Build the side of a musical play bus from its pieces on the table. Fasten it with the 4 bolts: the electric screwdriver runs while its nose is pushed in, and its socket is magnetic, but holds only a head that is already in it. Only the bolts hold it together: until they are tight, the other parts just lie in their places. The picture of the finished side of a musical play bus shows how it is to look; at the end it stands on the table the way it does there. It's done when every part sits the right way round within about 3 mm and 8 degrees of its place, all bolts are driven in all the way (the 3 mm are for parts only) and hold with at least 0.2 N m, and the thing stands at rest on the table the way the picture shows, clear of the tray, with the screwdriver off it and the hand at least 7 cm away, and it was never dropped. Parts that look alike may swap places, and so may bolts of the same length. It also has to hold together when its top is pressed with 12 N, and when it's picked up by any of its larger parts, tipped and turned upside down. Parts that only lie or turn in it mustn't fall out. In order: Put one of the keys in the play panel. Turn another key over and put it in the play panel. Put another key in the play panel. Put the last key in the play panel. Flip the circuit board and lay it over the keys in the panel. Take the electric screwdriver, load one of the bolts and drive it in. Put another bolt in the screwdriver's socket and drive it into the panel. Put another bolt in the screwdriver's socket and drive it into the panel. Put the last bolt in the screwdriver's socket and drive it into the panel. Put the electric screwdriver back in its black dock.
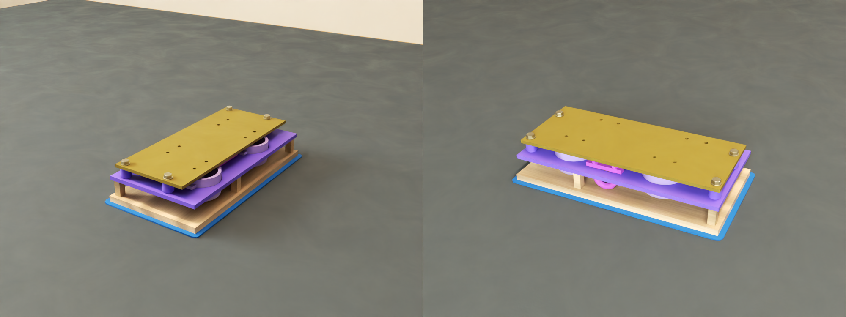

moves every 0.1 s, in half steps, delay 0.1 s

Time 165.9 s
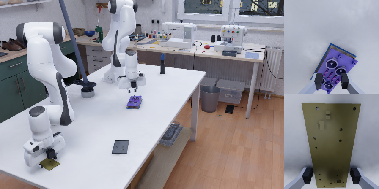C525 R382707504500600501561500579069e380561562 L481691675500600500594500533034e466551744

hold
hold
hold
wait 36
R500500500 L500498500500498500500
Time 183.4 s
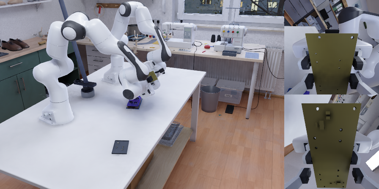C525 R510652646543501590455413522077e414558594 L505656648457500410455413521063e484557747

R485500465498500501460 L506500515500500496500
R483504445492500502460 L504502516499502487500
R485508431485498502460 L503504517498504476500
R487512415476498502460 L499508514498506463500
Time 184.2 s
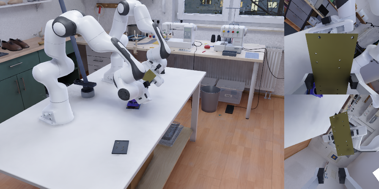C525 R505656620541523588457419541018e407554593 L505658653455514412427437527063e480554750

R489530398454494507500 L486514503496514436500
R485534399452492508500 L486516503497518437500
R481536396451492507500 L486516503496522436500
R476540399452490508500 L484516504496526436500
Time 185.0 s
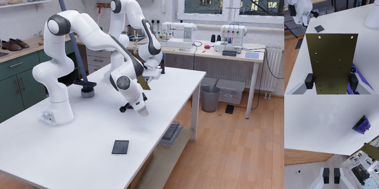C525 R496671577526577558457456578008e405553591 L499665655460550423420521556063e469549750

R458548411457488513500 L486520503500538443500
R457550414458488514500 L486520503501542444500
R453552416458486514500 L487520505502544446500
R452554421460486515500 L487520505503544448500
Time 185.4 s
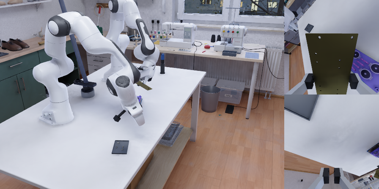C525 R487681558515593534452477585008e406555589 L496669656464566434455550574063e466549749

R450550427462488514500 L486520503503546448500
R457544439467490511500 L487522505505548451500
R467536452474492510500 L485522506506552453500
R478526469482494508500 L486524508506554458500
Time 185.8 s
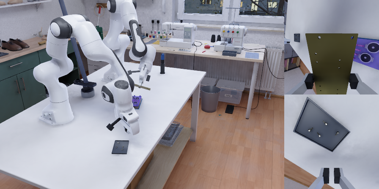C525 R477691542504599510446494584008e410558587 L493673657471579447503557582063e464549747

R487516480487496505500 L485524506507556459500
R494508490 L488524507509556463500
R499504498498498501500 L487522505509558463500
L488524507511558466500
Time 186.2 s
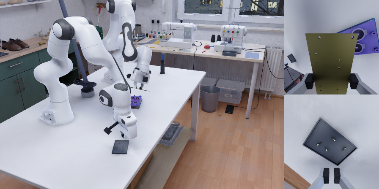C525 R474694537500600500443500582008e413560587 L491678659477590462553544573063e464550745

L486524508512560468500
L488524507512558473500
R500500500 L490522506512558477500
L490524506514560481500
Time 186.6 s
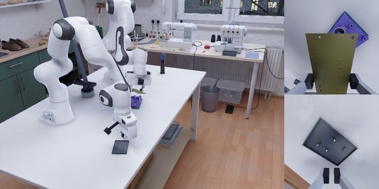C525 R474695538500600500443499582008e413560587 L488683660486597478587522544063e463551741

L488526507517560481500
L488530507515554482500e490512474
L492532507513546486500
L496532505510534490500
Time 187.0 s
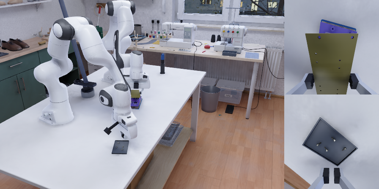C525 R474695537500600500443499582008e413560587 L486689662494600494600506504063e462554737

L497532504507524492500
L497528502503512496500
L497524499
L499516498500500500500
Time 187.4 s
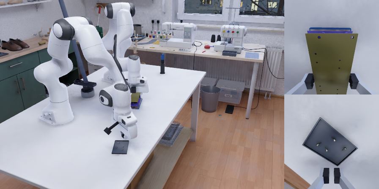C525 R474695538500600500443499582008e413560587 L485696663499600500599501485063e462557732

L500510500
hold
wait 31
L500502500
L500504500499500498500
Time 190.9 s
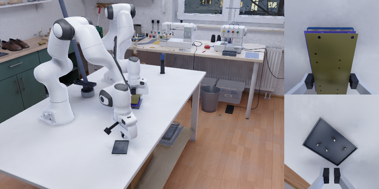C525 R474695538500600500443499582008e413560587 L485698662499600500599501485063e463558730

L500506500
L500506500
L502506499
L502504499
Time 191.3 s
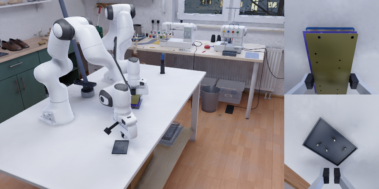C525 R474695538500600500443499582008e413560587 L485699662500600500599500485063e463559729

L500504500
L500504500
hold
L500504500
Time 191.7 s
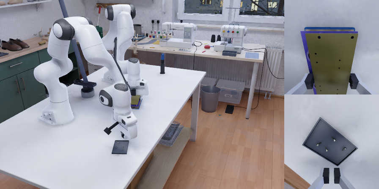C525 R474695537500600500443499582008e413560587 L485700662500600500599500485063e463559728

hold
hold
hold
hold
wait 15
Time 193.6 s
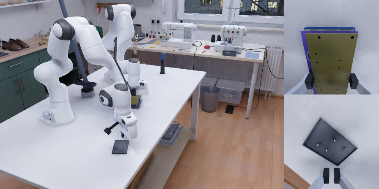C525 R474695537500600500443499582008e413560587 L485700662500600500599500485063e463559728

hold
hold
hold
hold
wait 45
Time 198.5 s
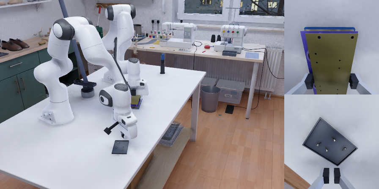C525 R474695538500600500443499582008e413560587 L485700662500600500599500485063e463559728

hold
hold
hold
hold
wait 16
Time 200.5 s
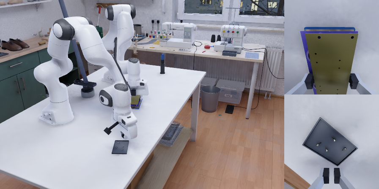C525 R474695538500600500443499582008e413560587 L485700662500600500599500485063e463559728

hold
hold
hold
hold
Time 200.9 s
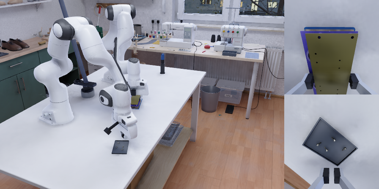C525 R474695538500600500443499582008e413560587 L485700662500600500599500485063e463559728

hold
hold
hold
hold
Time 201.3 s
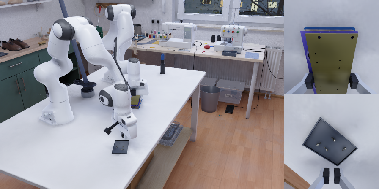C525 R474695538500600500443499582008e413560587 L485700662500600500599500485063e463559728

hold
hold
hold
hold
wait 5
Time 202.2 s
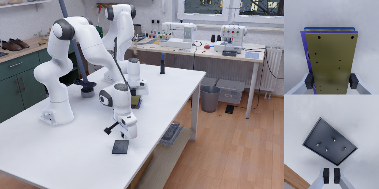C525 R474695537500600500443499582008e413560587 L485700662500600500599500485063e463559728

hold
hold
L500504500499500498514
L500504500499500498507
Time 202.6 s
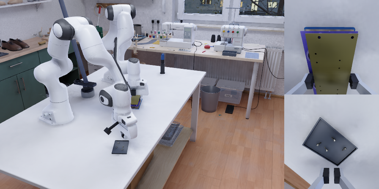C525 R474695537500600500443499582008e413560587 L485700662500600500599500485063e463559728

hold
hold
hold
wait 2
R500500500500504500500 L500498500
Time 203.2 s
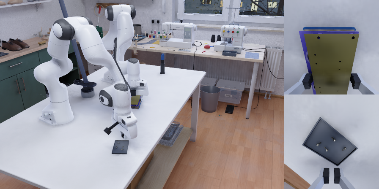C525 R474695538500600500443499582008e413560587 L485700662501600499599499485070e463560728

R499500498500510500505 L500496500
R499500498500520500500 L500490500
R499500498500532500500 L500484500
R501502497500542500500 L503474501
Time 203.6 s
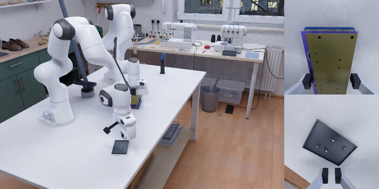C525 R474695537500600500452499588013e413560587 L485699662501600499599499485070e463559729

R500502496500550500497 L506466503501500502484
R497502495500558500500 L517458511
R497502495498564501500 L530458520
R499502494498566501500 L545460528
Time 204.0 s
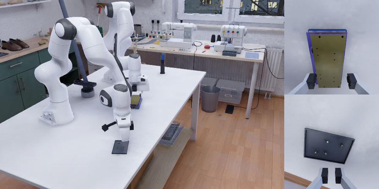C525 R473695536500600500490500599010e415560589 L488692664500600499599500485053e462555734

R500502496500568500500 L556464535
R499502494500568500500 L570466544502498499500
R498504497500566500500 L581468551
R498504497500564500500 L586472555500498500500
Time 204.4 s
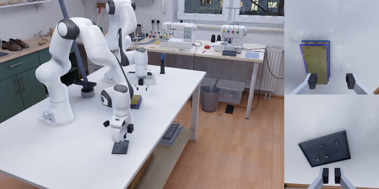C525 R473695535499600500540500592010e417561591 L500684672500600500599500485054e463551742

R498504497500564500500 L581476556
R500504496500564500500 L577476560500498500500
R499504494500566500500 L578474567
R497504495500566500500e517508518 L575474573502496499500
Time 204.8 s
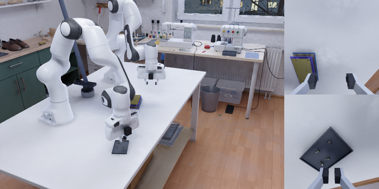C525 R473696534500600500578500563010e420562593 L517678684500600499599500486054e465548750

R497504495501566502500 L573476578
R500504496500568500500 L569476579
R499504494500568500500 L562478580
R498506497500562500500 L557480583500498500500
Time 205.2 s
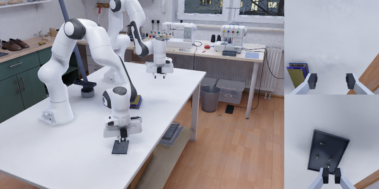C525 R472697533500600501599500516010e423564597 L532673700500600499599500487054e465546758

R498504497500558500500 L556480588
R499504498500550500500 L553480592503496501500
R498504497501542502500 L548478595
R499504498501530502500 L543480595
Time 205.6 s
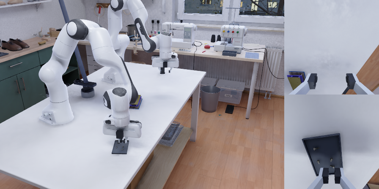C525 R472698532500600501597500475010e425566599 L544669719500600500599500489054e465545765

R499500498498518501500 L538480593500498500500
R499500498500510500500 L533482596500498500500
L530482600
R500500500500500500500 L525484603502498499500
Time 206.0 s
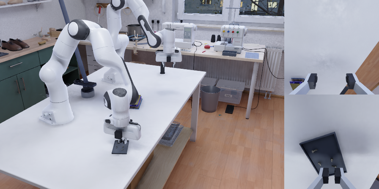C525 R472698532499600501593501462010e426566600 L551665739500600499599500489054e463544771

R501500502 L519484604
L513484602500496500500
L509486598
L502488599
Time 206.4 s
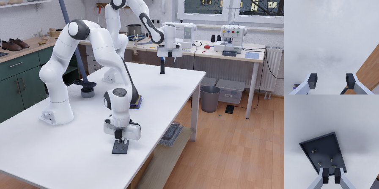C525 R472698532499600501593501463010e426566600 L555661761500600499600500491054e460543777

L498490604503498501500
L494490604
L490492597
L484492596500496500500e480500530
